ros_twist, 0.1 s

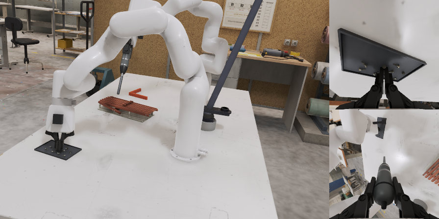R 397 128 355, -6 65 -76, 7 -76 -65, 35. L 531 490 31, -8 31 -95, -96 -27 0, 2. Camera -16 1429 593, 15 -93 -35, -97 -20 10

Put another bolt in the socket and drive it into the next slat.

right_twist: {linear: {x: 0.000, y: 0.000, z: 0.000}, angular: {x: 0.00, y: 0.00, z: 0.00}}
right_gripper: {position: 0.020}
left_twist: {linear: {x: 0.000, y: -0.001, z: 0.009}, angular: {x: 0.00, y: 0.00, z: 0.00}}
left_gripper: {position: 0.000}
